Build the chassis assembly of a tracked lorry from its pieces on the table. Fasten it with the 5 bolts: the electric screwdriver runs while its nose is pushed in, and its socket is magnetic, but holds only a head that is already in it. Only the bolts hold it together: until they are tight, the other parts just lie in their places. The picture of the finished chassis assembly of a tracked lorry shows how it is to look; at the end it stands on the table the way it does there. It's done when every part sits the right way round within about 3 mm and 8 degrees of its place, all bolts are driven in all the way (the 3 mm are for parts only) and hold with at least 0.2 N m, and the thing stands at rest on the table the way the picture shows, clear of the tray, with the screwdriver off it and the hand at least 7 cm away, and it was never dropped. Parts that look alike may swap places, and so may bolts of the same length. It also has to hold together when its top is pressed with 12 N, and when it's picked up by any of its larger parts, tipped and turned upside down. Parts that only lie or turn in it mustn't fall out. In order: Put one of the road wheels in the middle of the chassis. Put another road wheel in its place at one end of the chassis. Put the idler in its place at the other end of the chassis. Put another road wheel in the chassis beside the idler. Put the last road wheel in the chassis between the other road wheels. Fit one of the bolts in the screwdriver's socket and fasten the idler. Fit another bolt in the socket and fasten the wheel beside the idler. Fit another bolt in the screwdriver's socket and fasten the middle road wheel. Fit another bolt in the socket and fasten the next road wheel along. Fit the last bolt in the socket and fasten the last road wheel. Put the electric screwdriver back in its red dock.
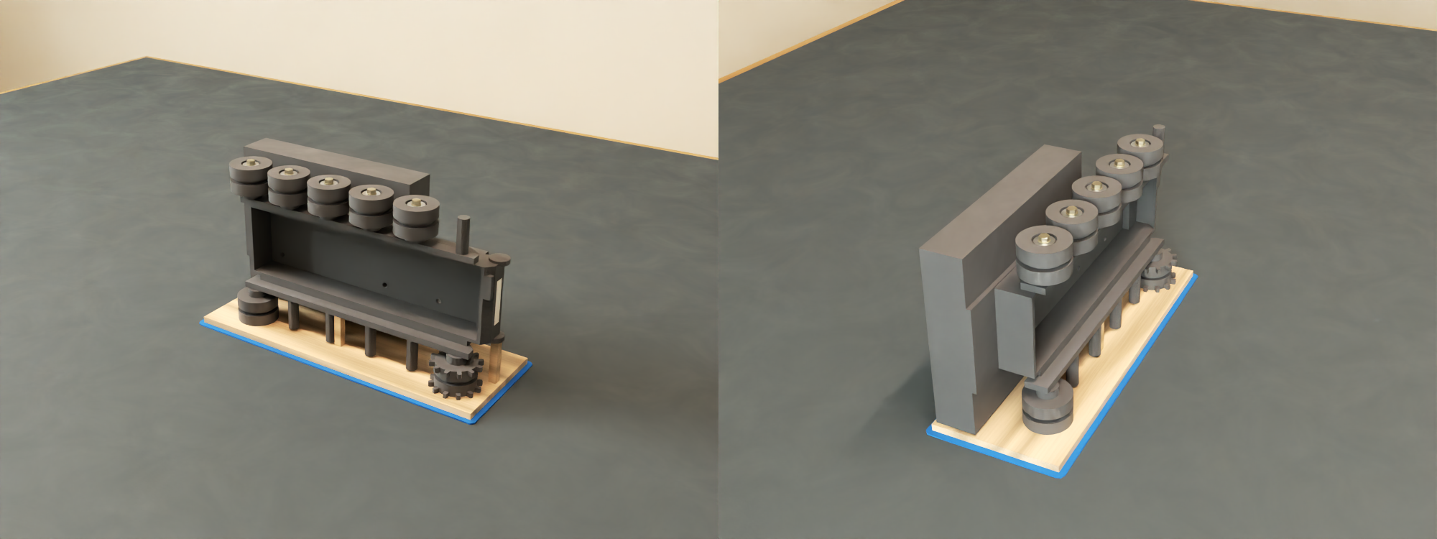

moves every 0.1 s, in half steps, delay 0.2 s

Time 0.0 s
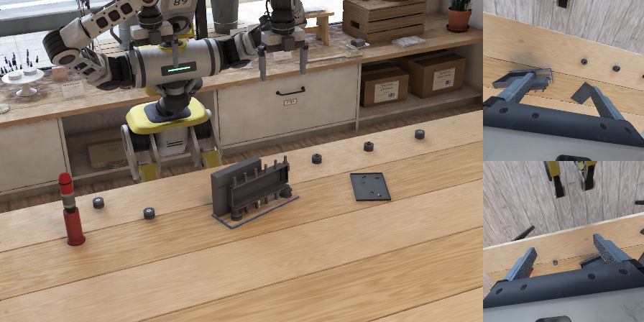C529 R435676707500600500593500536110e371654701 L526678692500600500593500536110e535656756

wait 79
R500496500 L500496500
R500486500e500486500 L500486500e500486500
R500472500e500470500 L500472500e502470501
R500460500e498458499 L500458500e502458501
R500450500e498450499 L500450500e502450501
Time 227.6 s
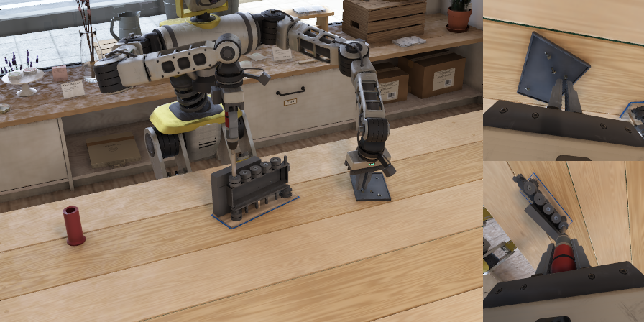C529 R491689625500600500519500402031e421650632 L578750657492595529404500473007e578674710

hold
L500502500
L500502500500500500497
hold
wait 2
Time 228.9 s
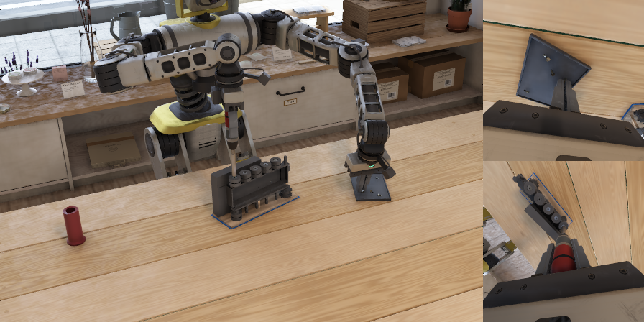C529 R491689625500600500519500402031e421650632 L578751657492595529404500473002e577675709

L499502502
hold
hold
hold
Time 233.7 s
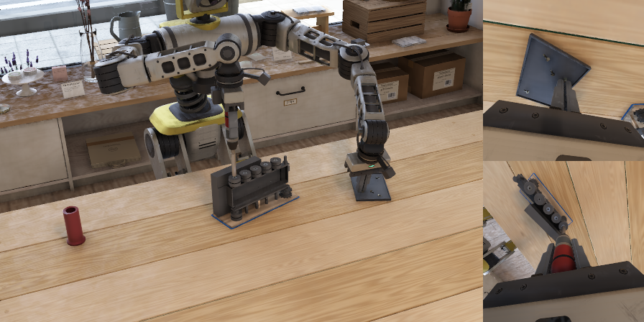C529 R491689625500600500519500402031e421650632 L578751657492596528404500473002e578676710

R500500500 L499500502500500500497
R500502500 L499494502
R500506500 L497482501498506506500
R499510502 L493468500492520519500
R499512502 L486458503484532532500
R500514500 L478452507476546544500
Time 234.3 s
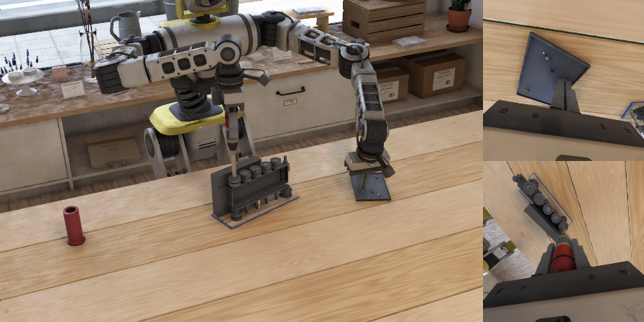C529 R491689625500600500519500402031e421651632 L578749657490596528403496477002e579675712

R500514500 L471452512468554549500
R500514500 L463458516463556550500
L457462518457556548500
L453462517451554546500
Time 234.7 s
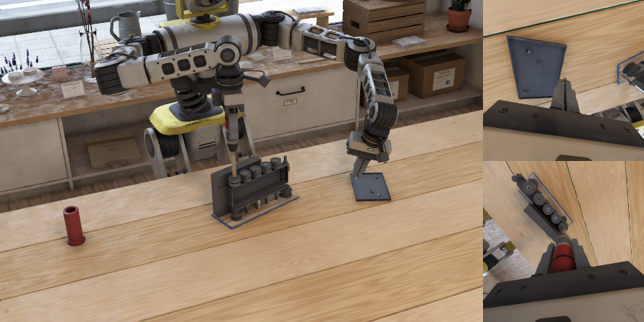C529 R491690626500600499519499402031e421651632 L572739659467593516408465515002e586674723

R500514500 L449466519448552543500
L447470518443550539500
L447472515437546538500
L446474510434542536500
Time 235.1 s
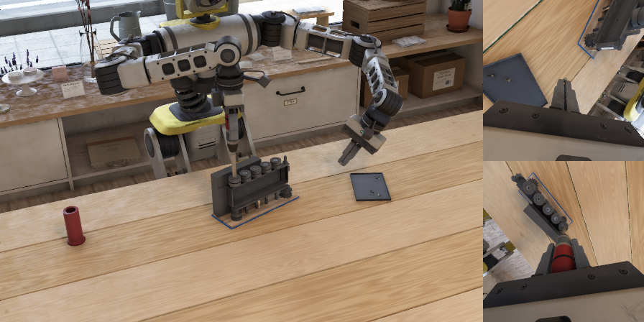C529 R491691626500600499519499402031e421651632 L562731664441581502438454563002e591678735

R500514500 L445478507434538531500
L448484502439532524500
L459488497449524519500
L476494496468514513500
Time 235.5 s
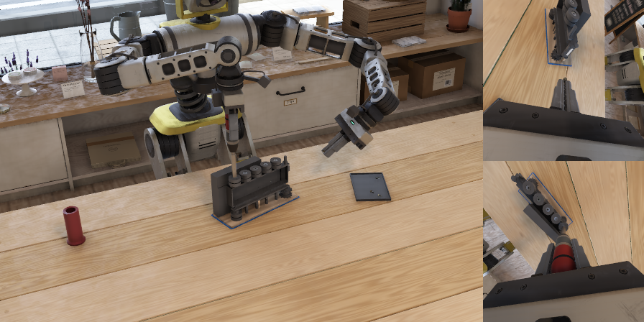C529 R491691626500600499519499402031e421651632 L550726666422561487470481594002e591684745

L488498497484506506500
hold
L500500500
hold
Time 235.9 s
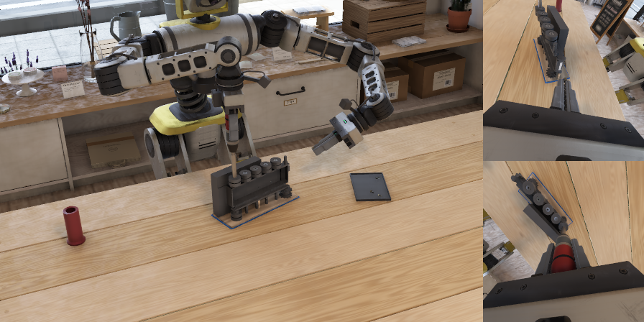C529 R491691626500600499519499402031e421651632 L545725665416552483480500598002e591686746

hold
R498512499
hold
hold
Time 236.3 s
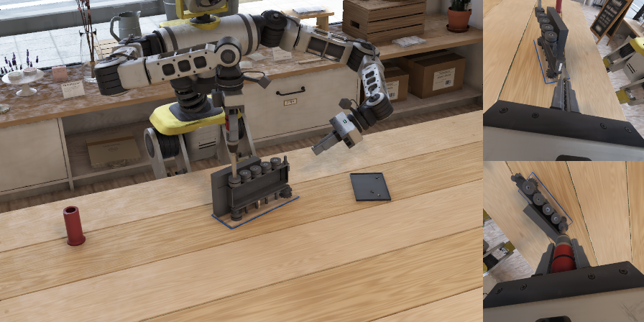C529 R491691626500600499519499402031e421652632 L546725665416552483480500598002e591686747

hold
hold
hold
hold
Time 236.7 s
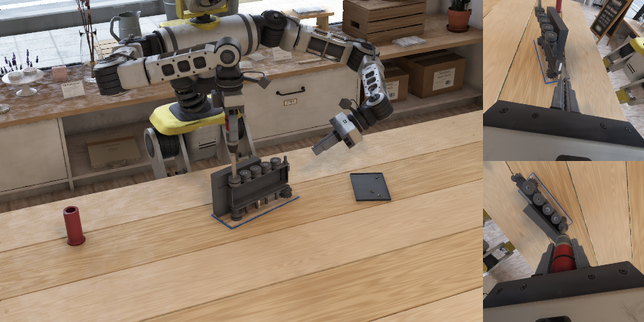C529 R491691626500600499519499402031e421652632 L546725665416552483480500598002e591686747

R500512500
R500510500
hold
hold
